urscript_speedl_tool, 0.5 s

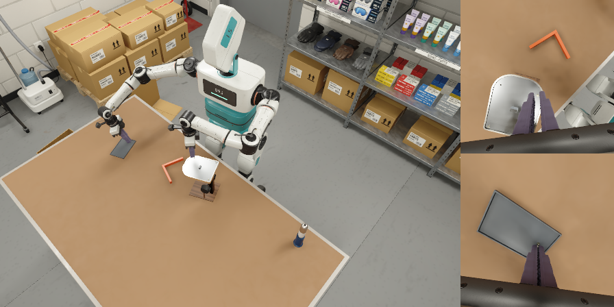R -627 1597 1345, 28 96 3, -11 0 99, 2. L -193 1370 1065, 0 100 0, -10 0 100, 12. Base. Camera 1615, 0 79 61, 100 0 0

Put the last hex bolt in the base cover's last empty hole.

speedl(in_tool([-0.005, -0.002, -0.013, 0.00, 0.00, 0.00]), a=5) # right
rq_move(255) # right
speedl(in_tool([0.011, -0.001, -0.001, -0.03, 0.00, -0.14]), a=5) # left
rq_move(255) # left
set_base([0.000, 0.000, 0.000])
